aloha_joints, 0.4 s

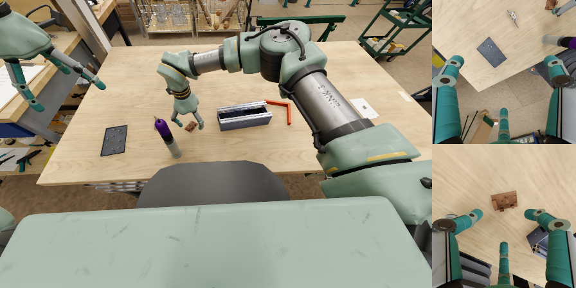R joints 94 -4 -108 78 -111 91 -52, 484 82 73, 2 -7 -100, 27 -96 7, 82, tips 0 -50 146, 42 24 147, -42 24 147. L joints 125 62 -104 104 -117 128 -94, 430 373 305, 0 0 -100, 0 -100 0, 142, tips 0 82 147, 71 -41 147, -71 -41 147. Torso joints 305. Base. Camera 92 0 562, 49 -3 -87, -5 -100 0
[2.177, 1.090, -1.820, 1.812, -2.037, 2.239, -1.649, 1.00, 0.000, 0.082, 0.147, 0.071, -0.041, 0.147, -0.071, -0.041, 0.147, 1.647, -0.072, -1.885, 1.368, -1.932, 1.597, -0.905, 0.58, 0.000, -0.050, 0.146, 0.042, 0.024, 0.147, -0.042, 0.024, 0.147, 0.305, 0.000, 0.000, 0.000]

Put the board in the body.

[2.176, 1.090, -1.820, 1.812, -2.037, 2.239, -1.649, 1.00, 0.000, 0.082, 0.147, 0.071, -0.041, 0.147, -0.071, -0.041, 0.147, 1.640, -0.071, -1.890, 1.370, -1.940, 1.590, -0.897, 0.54, 0.000, -0.046, 0.146, 0.038, 0.023, 0.147, -0.038, 0.022, 0.147, 0.305, 0.000, 0.000, 0.000]
